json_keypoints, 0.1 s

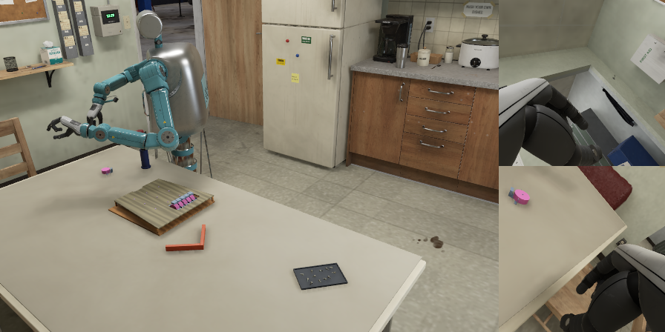R 452 -23 116, 0 0 -100, 44 90 0, 20, tips 15 22 124, 15 71 126, 6 43 74. L 488 400 261, 88 0 -47, -47 0 -88, 14, tips 15 -26 124, 15 -68 125, 6 -44 74. Base. Camera -350 2151 899, -1 -90 -43, -100 2 -3
{"right": {"points": [452.1, -23.3, 236.2, 443.2, -40.7, 116.2, 460.9, -5.1, 116.3], "thumb": [14.9, 22.4, 124.4], "index": [14.9, 71.0, 125.8], "middle": [6.4, 43.5, 74.3]}, "left": {"points": [382.6, 400.2, 317.4, 480.3, 399.8, 245.6, 496.5, 399.7, 275.9], "thumb": [15.0, -26.2, 124.3], "index": [15.2, -67.6, 124.9], "middle": [6.5, -43.5, 74.0]}, "base": [0.0, 0.0, 0.000]}

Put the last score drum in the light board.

{"right": {"points": [451.5, -23.3, 236.5, 442.9, -40.6, 116.4, 460.5, -5.1, 116.6], "thumb": [14.7, 22.5, 124.4], "index": [14.7, 71.2, 125.8], "middle": [6.3, 43.5, 74.4]}, "left": {"points": [382.4, 400.0, 317.4, 480.2, 399.8, 245.7, 496.3, 399.7, 275.9], "thumb": [15.2, -26.7, 124.3], "index": [15.1, -67.6, 124.9], "middle": [6.5, -43.6, 74.1]}, "base": [-4.1, 3.1, 0.125]}
